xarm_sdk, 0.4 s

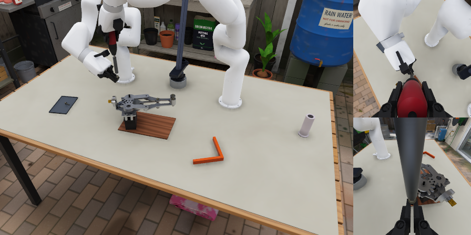R 340 -204 195, 0 85 -53, 100 -1 -1, 5. L 341 -178 403, -18 -32 -93, -87 49 0, 37. Camera 1285 499 881, -72 -28 -64, -37 93 0
right.set_servo_cartesian([339.9, -203.6, 194.7, -179.4, -58.1, 89.2])
right.set_gripper_position(46)
left.set_servo_cartesian([341.3, -177.8, 402.9, 179.8, -21.6, -119.1])
left.set_gripper_position(354)

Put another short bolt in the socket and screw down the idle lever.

right.set_servo_cartesian([339.8, -203.6, 195.7, -179.4, -58.1, 89.2])
right.set_gripper_position(0)
left.set_servo_cartesian([340.8, -176.1, 393.4, 179.8, -21.6, -119.0])
left.set_gripper_position(267)
